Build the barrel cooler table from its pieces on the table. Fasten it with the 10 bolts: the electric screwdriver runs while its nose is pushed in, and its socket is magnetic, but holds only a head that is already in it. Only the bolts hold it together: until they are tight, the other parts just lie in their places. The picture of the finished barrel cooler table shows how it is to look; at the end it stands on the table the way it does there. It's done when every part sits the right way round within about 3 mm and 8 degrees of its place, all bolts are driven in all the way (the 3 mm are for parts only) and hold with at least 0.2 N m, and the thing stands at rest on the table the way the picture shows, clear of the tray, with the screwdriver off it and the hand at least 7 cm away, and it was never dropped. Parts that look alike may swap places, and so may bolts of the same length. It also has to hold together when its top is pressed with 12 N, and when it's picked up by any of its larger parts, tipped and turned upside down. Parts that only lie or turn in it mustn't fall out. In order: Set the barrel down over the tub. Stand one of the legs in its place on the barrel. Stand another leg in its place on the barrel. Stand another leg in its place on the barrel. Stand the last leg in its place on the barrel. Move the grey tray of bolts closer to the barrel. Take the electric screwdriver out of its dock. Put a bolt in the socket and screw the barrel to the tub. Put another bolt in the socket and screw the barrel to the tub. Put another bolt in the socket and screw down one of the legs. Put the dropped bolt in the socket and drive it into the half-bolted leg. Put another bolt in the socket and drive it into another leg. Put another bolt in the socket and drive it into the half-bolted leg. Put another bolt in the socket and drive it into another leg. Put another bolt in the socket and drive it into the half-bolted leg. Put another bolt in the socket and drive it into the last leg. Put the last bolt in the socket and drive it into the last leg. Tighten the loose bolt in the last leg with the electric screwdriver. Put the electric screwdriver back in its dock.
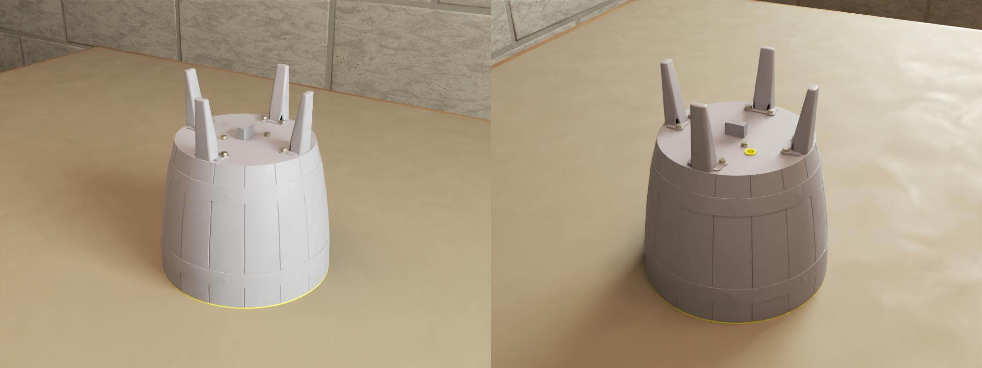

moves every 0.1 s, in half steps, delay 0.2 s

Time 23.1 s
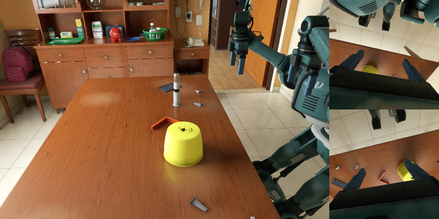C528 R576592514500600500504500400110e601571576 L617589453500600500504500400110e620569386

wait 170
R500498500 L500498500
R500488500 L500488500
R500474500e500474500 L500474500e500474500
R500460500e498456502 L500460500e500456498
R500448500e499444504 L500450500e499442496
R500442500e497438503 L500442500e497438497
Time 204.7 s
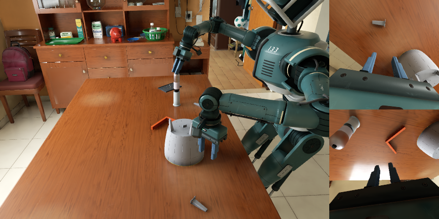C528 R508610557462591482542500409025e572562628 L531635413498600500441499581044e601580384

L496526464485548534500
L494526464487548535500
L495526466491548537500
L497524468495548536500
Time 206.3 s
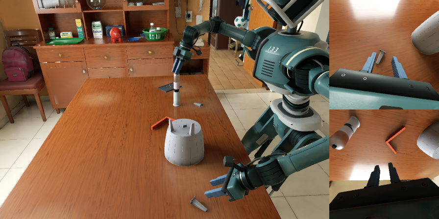C528 R508610557462591482542500409025e572562628 L530652392434565538548498588044e631578380

L496524491509524521500
L492534500504514511500
L491530506
L495522505500502502500
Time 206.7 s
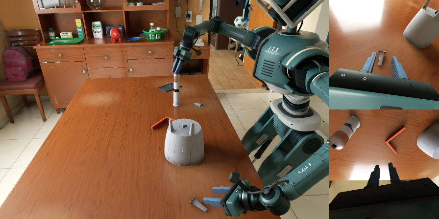C528 R508610557462591483542500409025e572562628 L529657390435551556565500576044e622582380

Le488498501
L500504500
hold
hold
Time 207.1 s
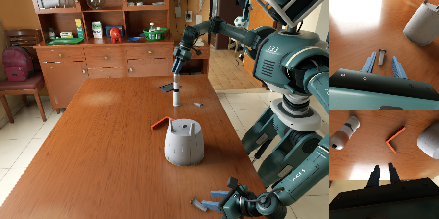C528 R508610557461591483542500409025e572562628 L528660390435550557566500575044e616583380

hold
L500498500
hold
hold
hold
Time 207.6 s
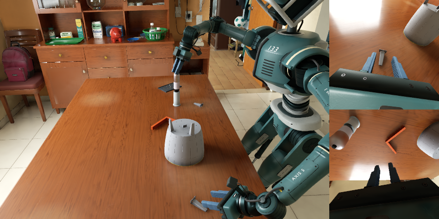C528 R508610557462591483542500409025e572562628 L528660391435550557566500575044e616583380

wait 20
L498502500500500500488
L495512503
L489522506
L485530507
L484534510
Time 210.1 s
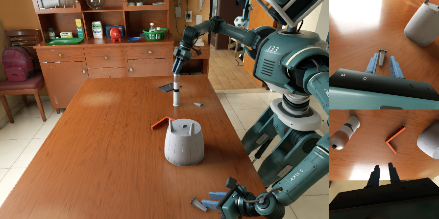C528 R508610557462591483542500409025e572562628 L527663391435550557566500575032e614584381

L488534509
L490532508
L493526506
L497518503
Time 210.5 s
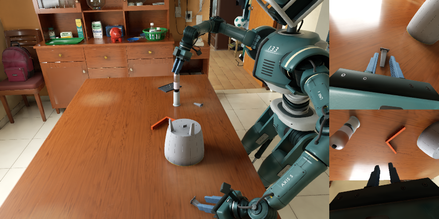C528 R508610557462591483542500409025e572562628 L524670393435550557566500575032e608588383

L500508502
L500502500
L500500500
hold
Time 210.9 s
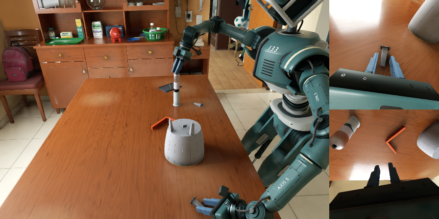C528 R508610557462591483542500409025e572562628 L524672394435550557566500575032e607590383

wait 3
L500502500
L500504500
hold
L500504500
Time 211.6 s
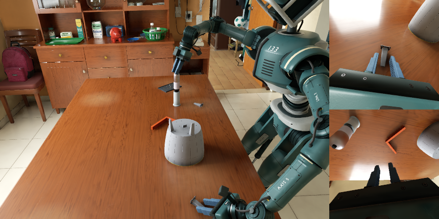C528 R508610557462591483542500409025e572562628 L524672394435550557566500575032e607590383

L500504500
L500504500
L500506500
L500500500
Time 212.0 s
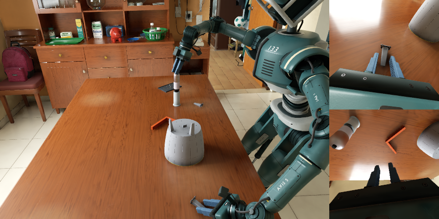C528 R508610557462591483542500409025e572562628 L524673394435550557566500575032e606590383

hold
hold
hold
hold
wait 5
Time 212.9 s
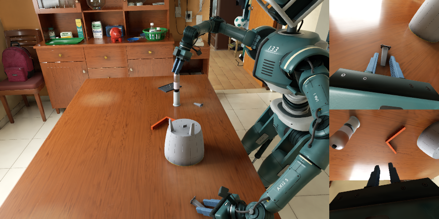C528 R508610557462591483542500409025e572562628 L524673394435550557566500575032e606590383

hold
hold
hold
hold
L500500500500500500468
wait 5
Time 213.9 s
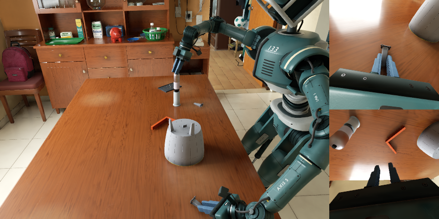C528 R508610557462591483542500409025e572562628 L524673394435550557566500575014e606590383

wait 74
L500494500
L500482500
L500466500
L498448500
L499432504497498497500
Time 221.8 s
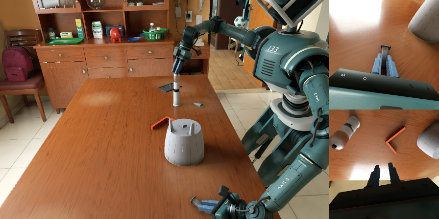C528 R508610557462591483542500409025e572562628 L524671394435550557566500575014e607590383

L500418510496496493500
L499408516494492491500
L499404523494490489500
L498402527494490489500
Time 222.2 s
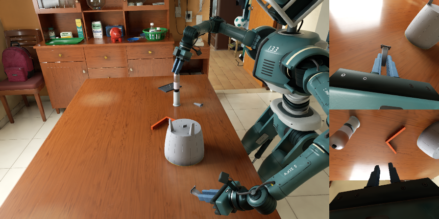C528 R508610557462591483542500409025e572562628 L524658395436553555565500576014e616582380

L498402529494490489500
L498402527491490488500
L499404523491490488500
L499406525491488486500
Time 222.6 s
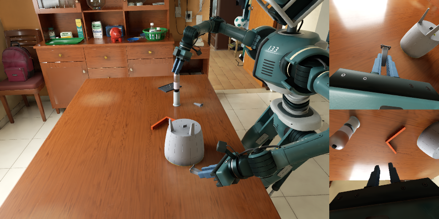C528 R508610557462591483542500409025e572562628 L523637400436560548559500581014e629578379

L501410535490486484500
L503412544489482478500
L503418553488478472500
L501428563487474466500
